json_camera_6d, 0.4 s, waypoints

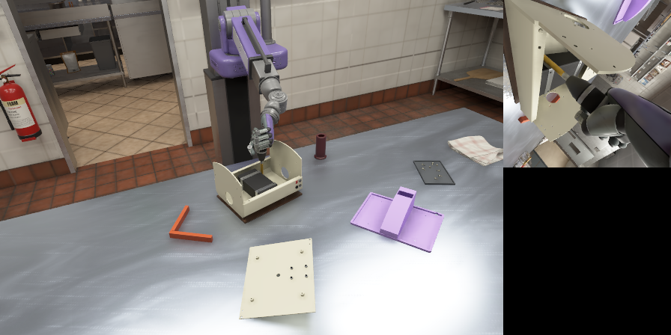R -19 -66 1115, -85 43 -30, 52 63 -58, 0, tips 37 65 102, 19 31 75, 6 29 74, -8 26 68, -20 29 64. Base. Camera 711, -6 -84 -53
{"arm": {"position": [-0.019, -0.066, 1.115], "rotation": [0.064, 0.650, 0.758, 0.522, 0.625, -0.580], "gripper": 0.000, "thumb": [0.037, 0.065, 0.102], "index": [0.019, 0.031, 0.075], "middle": [0.006, 0.029, 0.074], "ring": [-0.008, 0.026, 0.068], "little": [-0.020, 0.029, 0.064]}, "base": [0.000, 0.000, 0.000]}

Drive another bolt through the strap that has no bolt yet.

{"arm": {"position": [-0.021, -0.065, 1.115], "rotation": [0.070, 0.647, 0.759, 0.523, 0.624, -0.580], "gripper": 0.000, "thumb": [0.034, 0.074, 0.097], "index": [0.020, 0.031, 0.052], "middle": [0.006, 0.029, 0.072], "ring": [-0.009, 0.028, 0.055], "little": [-0.016, 0.030, 0.060]}, "base": [0.000, 0.000, 0.000]}
